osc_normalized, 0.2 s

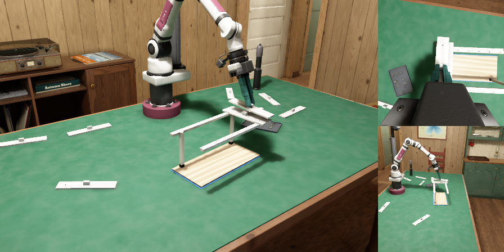R 477 66 178, 38 8 -92, 9 -99 -5, 7. Camera 1231 -710 570, -75 52 -41, 57 82 0

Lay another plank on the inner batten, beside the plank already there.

[-0.012, -0.221, -0.019, -0.029, -0.074, 0.034, 1.00]
